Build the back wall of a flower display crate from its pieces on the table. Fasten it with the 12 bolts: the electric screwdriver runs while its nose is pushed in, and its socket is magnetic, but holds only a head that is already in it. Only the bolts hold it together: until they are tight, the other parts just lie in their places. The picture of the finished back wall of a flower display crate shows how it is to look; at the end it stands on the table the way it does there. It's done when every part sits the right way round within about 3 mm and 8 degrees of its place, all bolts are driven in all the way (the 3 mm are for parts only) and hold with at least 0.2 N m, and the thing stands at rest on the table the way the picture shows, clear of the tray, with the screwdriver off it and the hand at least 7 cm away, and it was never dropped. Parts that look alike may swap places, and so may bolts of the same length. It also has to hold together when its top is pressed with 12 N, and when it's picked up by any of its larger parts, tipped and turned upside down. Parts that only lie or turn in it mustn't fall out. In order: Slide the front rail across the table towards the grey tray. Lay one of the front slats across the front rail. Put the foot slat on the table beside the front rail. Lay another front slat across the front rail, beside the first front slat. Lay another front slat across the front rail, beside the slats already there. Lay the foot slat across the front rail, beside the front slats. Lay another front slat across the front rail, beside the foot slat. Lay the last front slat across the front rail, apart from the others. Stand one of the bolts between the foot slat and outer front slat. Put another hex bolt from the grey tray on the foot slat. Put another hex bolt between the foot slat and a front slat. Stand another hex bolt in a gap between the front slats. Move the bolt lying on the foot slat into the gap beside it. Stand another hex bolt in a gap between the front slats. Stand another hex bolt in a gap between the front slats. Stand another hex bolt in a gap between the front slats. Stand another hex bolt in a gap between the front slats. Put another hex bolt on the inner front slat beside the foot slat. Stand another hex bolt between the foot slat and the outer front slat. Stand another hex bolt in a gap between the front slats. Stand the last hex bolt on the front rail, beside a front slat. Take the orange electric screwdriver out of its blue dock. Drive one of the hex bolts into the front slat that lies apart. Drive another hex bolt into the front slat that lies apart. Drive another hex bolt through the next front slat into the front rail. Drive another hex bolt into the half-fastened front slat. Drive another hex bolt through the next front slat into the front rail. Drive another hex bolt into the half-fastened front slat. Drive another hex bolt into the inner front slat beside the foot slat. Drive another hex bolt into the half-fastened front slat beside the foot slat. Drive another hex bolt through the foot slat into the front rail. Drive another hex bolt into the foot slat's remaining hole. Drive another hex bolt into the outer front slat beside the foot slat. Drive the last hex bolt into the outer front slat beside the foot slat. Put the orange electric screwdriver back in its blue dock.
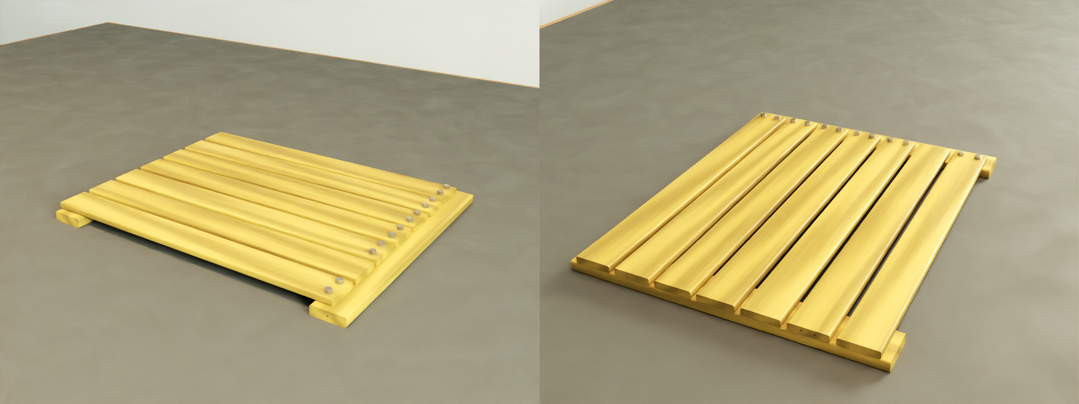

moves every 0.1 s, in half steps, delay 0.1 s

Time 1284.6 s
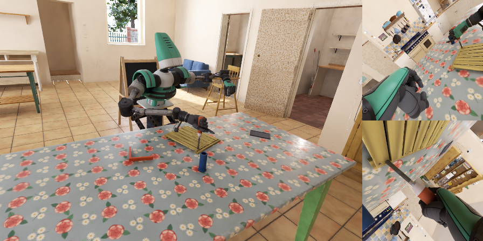C522 R541618519546497411585530543000t533578594i529610621m506534571r491530568l479528566e415607561 L594598631506596475479526594003t518466607i518440608m506457574r490460566l479461559e567584744

R514502546468502513500
R513500540471500510500
R510496529479500508500
R504490520
R501482514504500499500
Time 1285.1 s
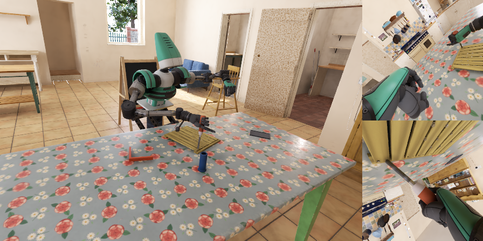C522 R545617529547478415581548533000t533578594i529610621m506534571r491530568l479528566e419611562 L594598631506596475479526594003t518466607i518440608m506457574r490460566l479461559e567584744

R497480513517500494500t499503497e498486492
R495482517527500490500
R494488520530500490500
R494492522532500489500m499510484
R492498522532500489500
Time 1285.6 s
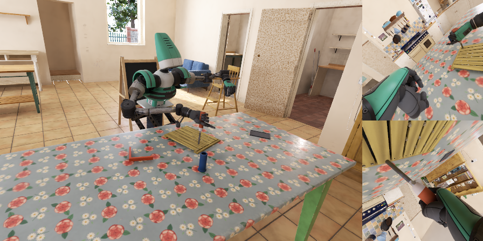C522 R544614534546488412584538539000t533578594i529610621m506534571r491530568l479528566e418609561 L594598631506596474479526594003t518466607i518440608m506457574r490460566l479461559e567585744

R492502522532500489500
R494504518529500492500
R496506511521500494500t499503498
R497504507l498512481
R499500504504500499500
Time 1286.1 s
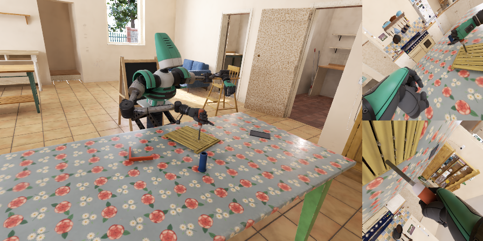C522 R542615538546506411586520546000t533578594i529610621m505534571r491530568l479528566e416610562 L594598631506596474479526594003t518466607i518440608m506457574r490460566l479461559e567585744

R500498502m500510484
hold
hold
Rl499513481
Rt500503497
hold
hold
Rt500503498
hold
hold
hold
Rt499503497
hold
hold
Rl498512481
hold
hold
hold
Rr498512482
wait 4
Rl499513481
hold
hold
hold
R498500500
R496502499
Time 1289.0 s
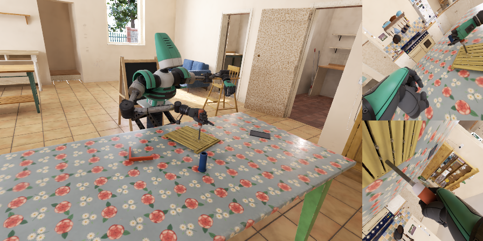C522 R543616539546508412587518547000t533578595i529610621m506534571r491530568l479528566e416610562 L594598631506596475479526594003t518466607i518440608m506457574r490460566l479461559e567585744

R495506497
R495510497
R495512497
R498510498
R500508500
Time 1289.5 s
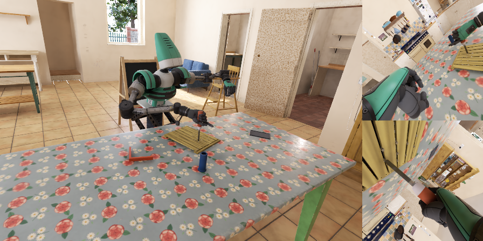C522 R542618538546508412587518547000t533578595i529610621m506534571r491530568l479528566e415611562 L594598631506596475479526594003t518466607i518440608m506457574r490460566l479461559e567585744

R500510500
R500512498l498512481
R500512498r499512482
R502512500498502502500
R508510507493502506500
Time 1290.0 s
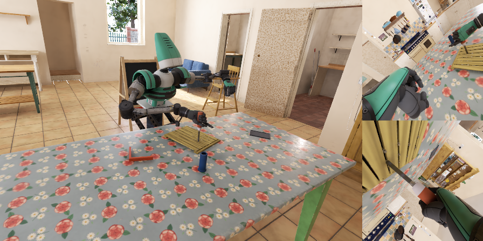C522 R542619538546508412586518547000t533578595i529610621m505534571r491530568l479528566e415612563 L594598632506596474479526594003t518466607i518440608m506457574r490460566l479461559e567585744

R511506512488500511500
R513506516486500513500
R513506514490500510500
Rt500504497l499513481
R500504502
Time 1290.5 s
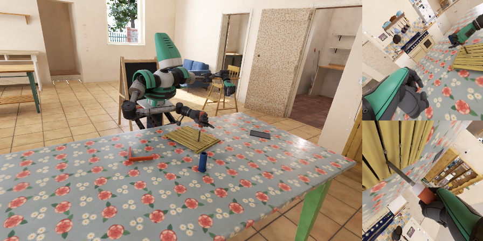C522 R544619541545505411585528545000t533578595i529610621m505534571r491530568l479528566e420612562 L594598632506596474479526594003t518466607i518440608m506457574r490460566l479461559e567585744

R498500500
R498494498502500498500
R495486495503500493500t499504497
R492476489506500491500
R488472482510500490500
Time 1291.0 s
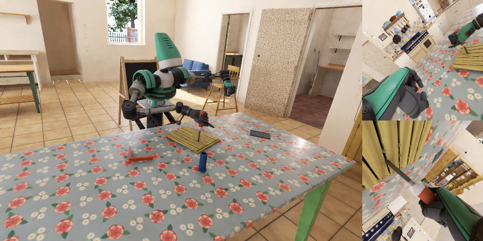C522 R544618540546505411585527545000t533578595i529610621m505534571r491530568l479528566e419611562 L594598631506597475479526594003t518466607i518440608m506457574r490460566l479461559e567585744

R492476473511500492500
R504486462507500494500t499504496
R514492452
R520496449502500500500
R520498451
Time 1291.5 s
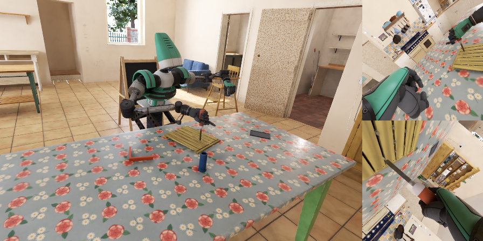C522 R544614532546508411587518546000t533578595i529610621m505534571r491530568l479528566e418609561 L594598631506596474479526594003t518466607i518440608m506457574r490460566l479461559e567585744

R515500464502500500500
R508500478
R502498491
hold
hold
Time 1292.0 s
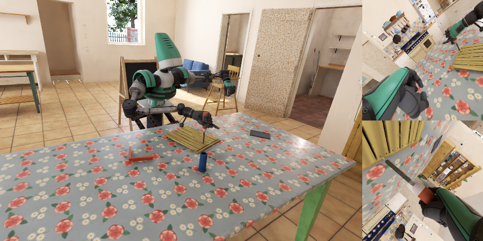C522 R548614523546509411587518546000t533578595i529610621m505534571r491530568l479528566e422608560 L594598631506596475479526594003t518466607i518440608m506457574r490460566l479461559e567585744

hold
R500498500
Rt500503497
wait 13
Rt499503498
hold
hold
hold
hold
hold
hold
hold
Rt499503497
Rl498512481
hold
hold
hold
R500502500
R500506500t500503497l499513481
R500508502
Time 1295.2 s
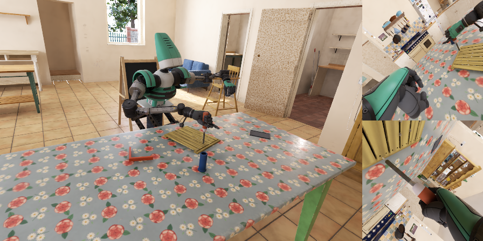C522 R548614523546508411587518546000t533578594i529610621m505534571r491530568l479528566e422608560 L594598631506596475479526594003t518466607i518440608m506457574r490460566l479461559e567585744

R498508502
R498506500
R498504500
R498506500
hold
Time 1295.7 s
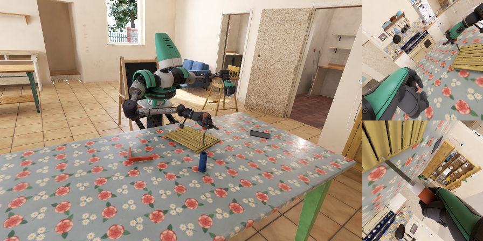C522 R548616523546509411587517546000t533578594i529610621m505534571r491530568l479528566e422609561 L594598631506596474479526594003t518466607i518440608m506457574r490460566l479461559e567585744

R500506500
Rt499503498
hold
hold
hold
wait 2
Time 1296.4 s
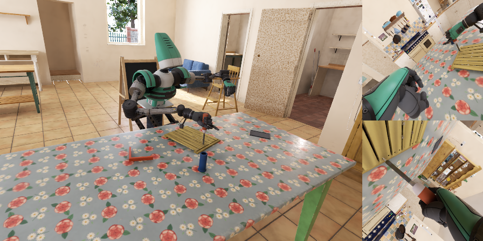C522 R548616523546509411587517547000t533578595i529610621m505534571r491530568l479528566e422609561 L594598632506596474479526594003t518466607i518440608m506457574r490460566l479461559e567585744

Rl498512481
hold
hold
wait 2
Rt500503498
Rl499513481
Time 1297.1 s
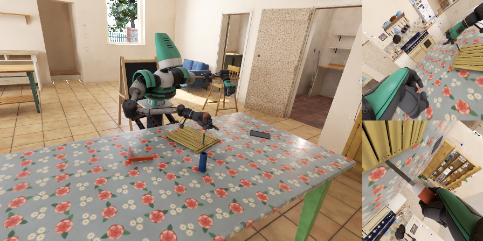C522 R548616523546509411587517547000t533578595i529610621m505534571r491530568l479528566e422609561 L594598632506596474479526594003t518466607i518440608m506457574r490460566l479461559e567585744

Rt500503497
hold
hold
hold
hold
hold
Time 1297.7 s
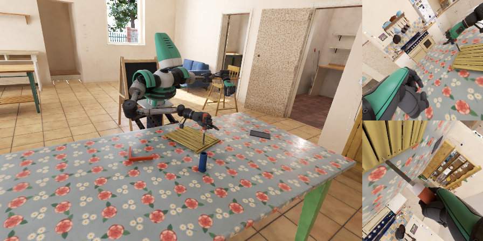C522 R548616523546509411587517546000t533578594i529610621m505534571r491530568l479528566e422609561 L594598632506596474479526594003t518466607i518440608m506457574r490460566l479461559e567585744

hold
R500502500
R498496500
R498492500
hold
hold
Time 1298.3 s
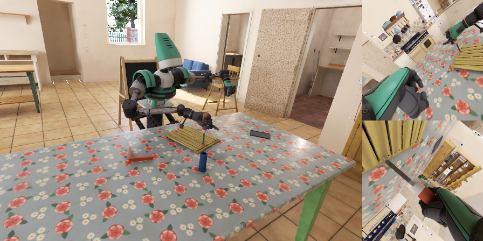C522 R548616523546509411587518546000t533578594i529610621m505534571r491530568l479528566e422609560 L594598631506597475479526594003t518466607i518440608m506457574r490460566l479461559e567585744

R500498500
R500502500
R500504500
R498504500
R498506502
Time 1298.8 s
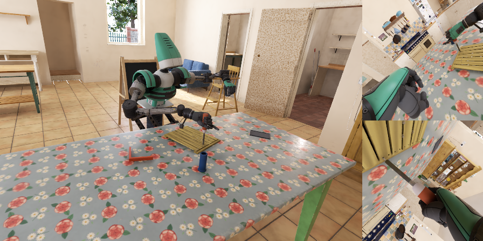C522 R548616523546509411587518546000t533578594i529610621m505534571r491530568l479528566e422609561 L594598631506596474479526594003t518466607i518440608m506457574r490460566l479461559e567585744

R500508502
hold
hold
Rt499504498
hold
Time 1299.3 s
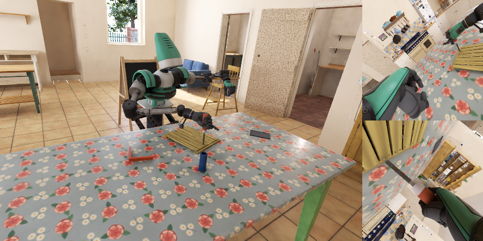C522 R548616523546509411587518547000t533578594i529610621m505534571r491530568l479528566e422609561 L594598632506596474479526594003t518466607i518440608m506457574r490460566l479461559e567585744

hold
hold
Rt499504496
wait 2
Rt500504496
hold
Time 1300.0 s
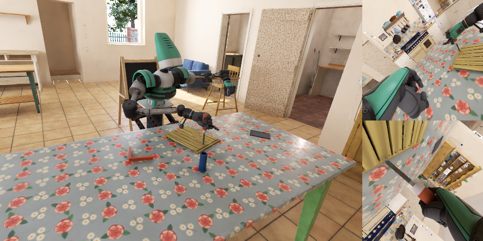C522 R548616523546509411587518547000t533578595i529610621m505534571r491530568l479528566e422609561 L594598632506596474479526594003t518466607i518440608m506457574r490460566l479461559e567585744

hold
hold
hold
hold
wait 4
Rt499504496
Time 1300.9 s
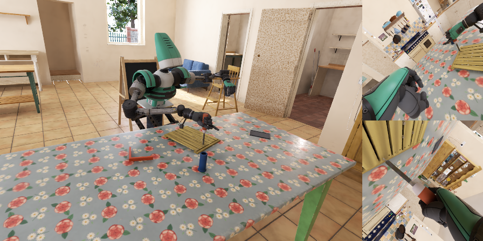C522 R548616523546509411587518547000t533578595i529610621m505534571r491530568l479528566e422609561 L594598632506596474479526594003t518466607i518440608m506457574r490460566l479461559e567585744

hold
hold
R500504500e498494498
R500496500
R500492500
R500492500
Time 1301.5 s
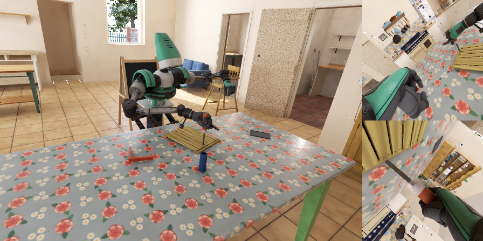C522 R548616523546509411587518547000t533578594i529610621m505534571r491530568l479528566e422608560 L594598632506596474479526594003t518466607i518440608m506457574r490460566l479461559e567584744

R500492500t500503497l498512481
R500498502
R500502502
R500504500
R500504500t499503498
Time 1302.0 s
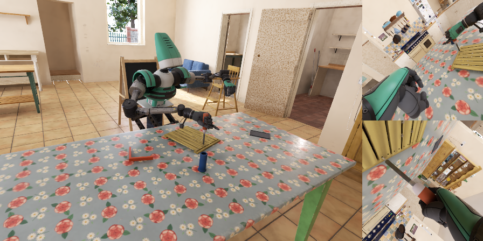C522 R548616523546509411587518546000t533578594i529610621m505534571r491530568l479528566e422608560 L594598631506596474479526594003t518466607i518440608m506457574r490460566l479461559e567584744

R498504502
R498506502
R498506500l499513481
hold
hold
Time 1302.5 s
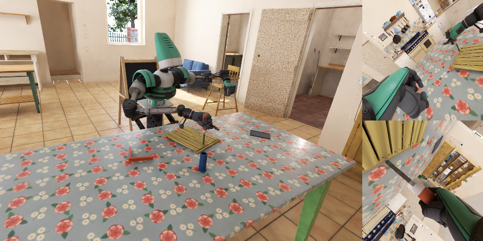C522 R548616523546509411587517546000t533578595i529610621m505534571r491530568l479528566e422608560 L594598632506596474479526594003t518466607i518440608m506457574r490460566l479461559e567584744

hold
hold
hold
hold
hold
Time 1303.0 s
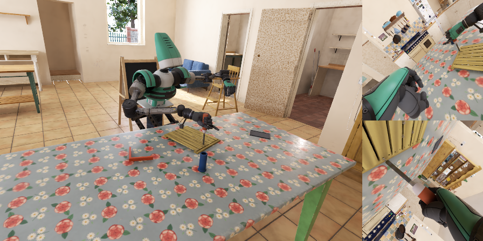C522 R548616523546509411587517546000t533578595i529610621m505534571r491530568l479528566e422608560 L594598632506596474479526594003t518466607i518440608m506457574r490460566l479461559e567584744

hold
hold
hold
hold
hold
hold
